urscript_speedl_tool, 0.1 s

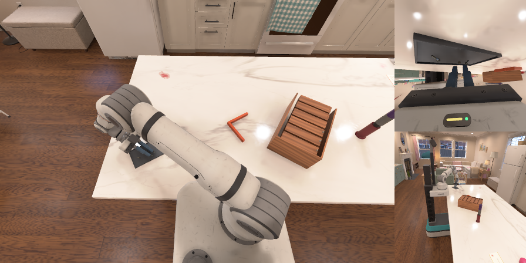R -225 731 344, 74 58 -34, 42 -1 91, 12. Base. Head 0 58. Camera 759, 0 85 53, 100 0 0

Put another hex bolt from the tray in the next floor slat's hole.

speedl(in_tool([0.008, 0.000, 0.006, 0.00, 0.00, 0.00]), a=5)
rq_move(227)
set_base([0.000, 0.000, 0.00])
set_head([0.00, 0.00])
